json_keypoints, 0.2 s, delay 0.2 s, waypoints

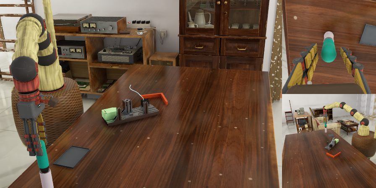R 429 -700 204, 2 0 -100, -16 99 0, 58. Base. Camera 1085 -1554 809, -29 87 -39, 95 29 -4
{"arm": {"points": [426.7, -700.6, 323.9, 435.5, -739.0, 204.0, 422.7, -661.9, 203.9]}, "base": [0.0, 0.0, 0.000]}

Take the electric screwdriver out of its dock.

{"arm": {"points": [428.9, -701.4, 269.7, 437.7, -740.0, 149.9, 424.9, -663.0, 149.6]}, "base": [0.0, -0.7, 0.000]}
